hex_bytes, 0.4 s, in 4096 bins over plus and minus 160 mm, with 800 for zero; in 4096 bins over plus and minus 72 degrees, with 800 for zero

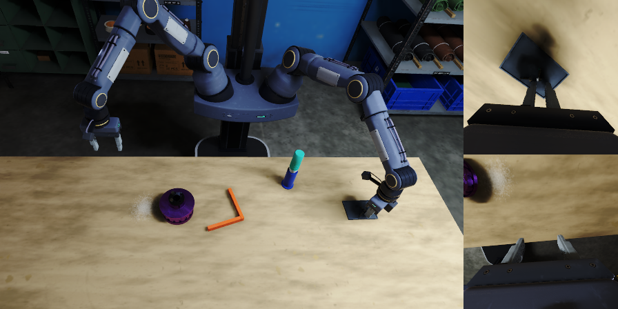R -358 835 693, 0 100 0, -100 0 -5, 68. L 593 970 557, 1 100 1, 77 -1 63, 17. Base. Camera 987, 6 77 63, 100 -8 0

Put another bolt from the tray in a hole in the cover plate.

8008008008008008006138017FF8007F87F87FCDE7800800800
